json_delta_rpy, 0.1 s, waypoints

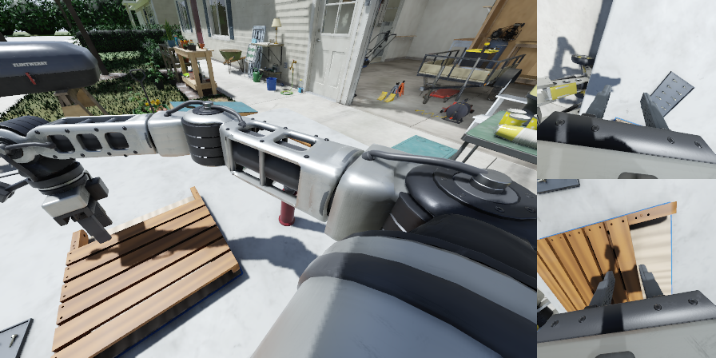R 526 3 92, -12 3 -99, 97 -23 -12, 43. L 341 309 129, 0 0 -100, 100 -4 0, 52. Base. Head -48 40. Camera 97 -63 435, 51 -57 -64, -74 -67 0

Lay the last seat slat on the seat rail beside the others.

{"right": {"position": {"x": 0.0, "y": 0.0, "z": 8.0}, "rotation": {"roll": -0.2, "pitch": 0.1, "yaw": 0.1}}, "left": {"position": {"x": 0.3, "y": -1.0, "z": -0.2}, "rotation": {"roll": 0.0, "pitch": 0.1, "yaw": -0.2}}, "base": {"forward": 0.1, "left": 0.0, "turn_left": 0.0}, "head": {"pan": 0.9, "tilt": 0.0}}
